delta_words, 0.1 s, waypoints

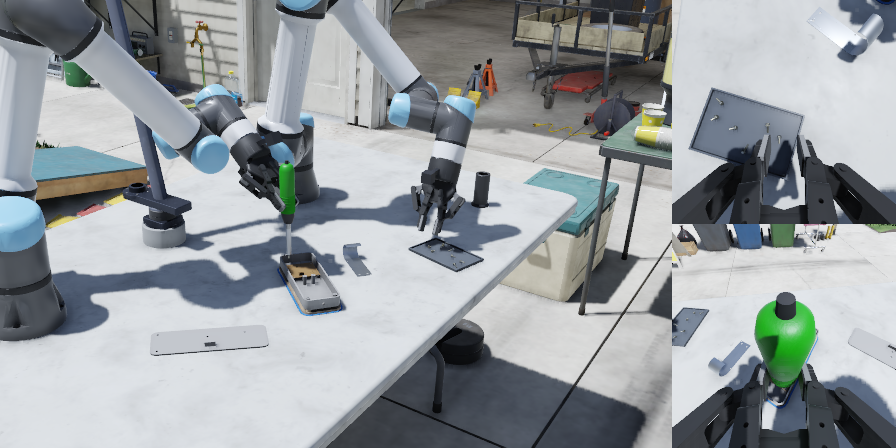R -97 585 1484, 59 61 -53, -67 0 -74, 31. L 237 696 1628, -22 91 -35, -85 0 53, 30. Camera 758, 1 40 92, 100 -2 0

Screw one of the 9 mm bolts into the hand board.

R left 3 down 8 near 1 tipleft 1 close 10 L right 12 down 17 away 7 tipaway 4 tipright 2
